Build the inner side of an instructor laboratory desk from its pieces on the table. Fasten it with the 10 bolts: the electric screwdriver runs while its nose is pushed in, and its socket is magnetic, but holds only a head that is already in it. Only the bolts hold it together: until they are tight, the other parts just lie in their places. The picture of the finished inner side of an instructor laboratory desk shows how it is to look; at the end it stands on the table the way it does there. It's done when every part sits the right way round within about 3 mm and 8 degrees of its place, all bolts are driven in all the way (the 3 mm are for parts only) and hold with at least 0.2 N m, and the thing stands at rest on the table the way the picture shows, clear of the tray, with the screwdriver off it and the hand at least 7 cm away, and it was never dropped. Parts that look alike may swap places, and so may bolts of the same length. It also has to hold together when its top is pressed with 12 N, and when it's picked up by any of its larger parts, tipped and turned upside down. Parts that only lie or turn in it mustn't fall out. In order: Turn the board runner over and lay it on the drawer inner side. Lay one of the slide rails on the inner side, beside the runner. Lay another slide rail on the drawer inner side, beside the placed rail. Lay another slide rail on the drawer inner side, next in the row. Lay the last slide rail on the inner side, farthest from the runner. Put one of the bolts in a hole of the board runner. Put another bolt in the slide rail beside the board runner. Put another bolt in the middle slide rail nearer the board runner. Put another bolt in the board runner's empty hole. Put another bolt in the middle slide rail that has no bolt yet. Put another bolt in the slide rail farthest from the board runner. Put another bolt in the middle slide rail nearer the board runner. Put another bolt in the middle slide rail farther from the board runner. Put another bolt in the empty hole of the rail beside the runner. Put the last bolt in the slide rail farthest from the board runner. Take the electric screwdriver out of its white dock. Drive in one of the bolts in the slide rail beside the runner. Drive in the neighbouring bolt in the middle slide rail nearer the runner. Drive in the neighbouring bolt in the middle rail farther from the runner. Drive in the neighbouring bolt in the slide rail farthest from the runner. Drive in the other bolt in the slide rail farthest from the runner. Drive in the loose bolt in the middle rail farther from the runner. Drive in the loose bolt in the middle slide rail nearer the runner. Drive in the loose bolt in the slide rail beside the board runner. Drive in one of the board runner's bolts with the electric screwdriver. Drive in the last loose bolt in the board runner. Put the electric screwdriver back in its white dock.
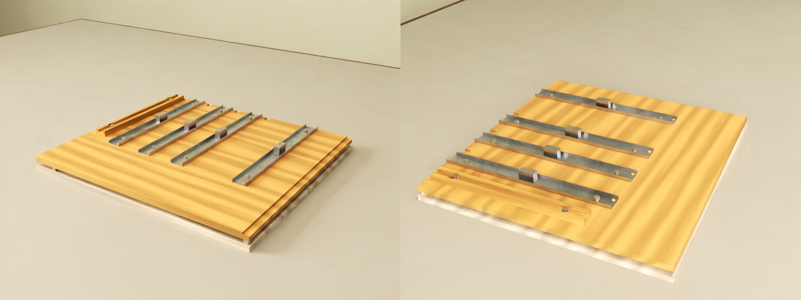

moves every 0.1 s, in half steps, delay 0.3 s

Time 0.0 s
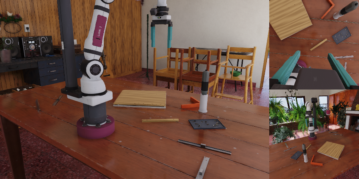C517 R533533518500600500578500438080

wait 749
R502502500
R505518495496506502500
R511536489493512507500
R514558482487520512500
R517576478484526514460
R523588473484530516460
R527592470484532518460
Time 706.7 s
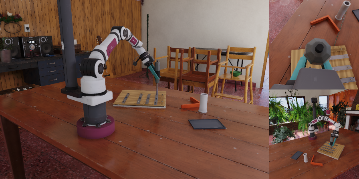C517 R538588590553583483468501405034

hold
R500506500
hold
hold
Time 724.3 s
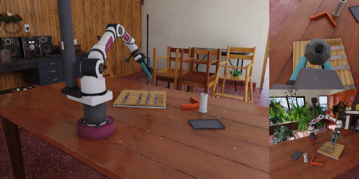C517 R525584592553583482468500405034

R498504500
R500504498
R500504498
R502506498
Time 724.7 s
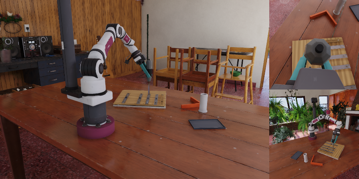C517 R525586592553583482468500405034

R502508500
hold
R502506498
hold
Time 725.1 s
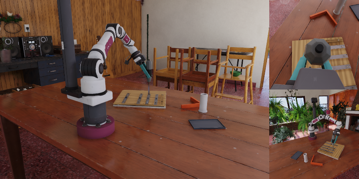C517 R525587592553583483468501405034

R500508498
hold
hold
R500508500
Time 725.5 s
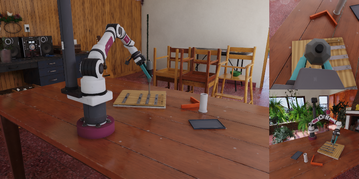C517 R525587591553583483468501405034

hold
R500506500
R500506500
hold
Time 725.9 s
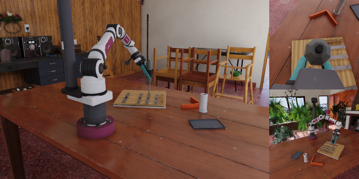C517 R525588591553583482468500405034

R502506498
hold
hold
hold
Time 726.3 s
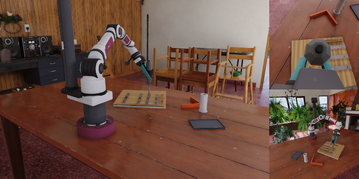C517 R525588591553583482468500405034

R500506500
hold
R500506498
hold
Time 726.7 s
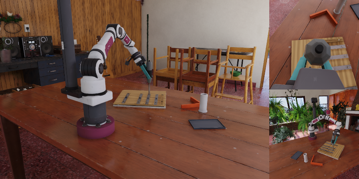C517 R525588591553583483468500405034

R502506498
hold
hold
R500506498
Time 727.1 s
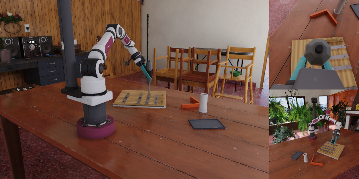C517 R525588591553583483468501405034

hold
hold
R500508500
hold
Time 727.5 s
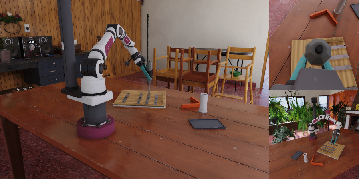C517 R525589591553583483468501405034

R500506498
hold
hold
R500508498
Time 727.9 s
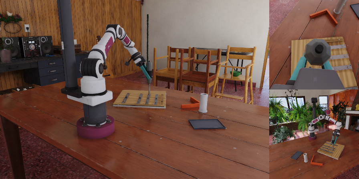C517 R525589591553583482468500405034

hold
R500506500
hold
hold
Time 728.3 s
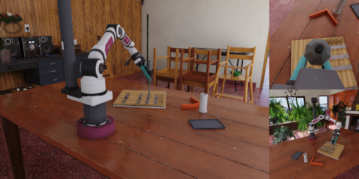C517 R525589591553583483468501405034

hold
hold
hold
hold
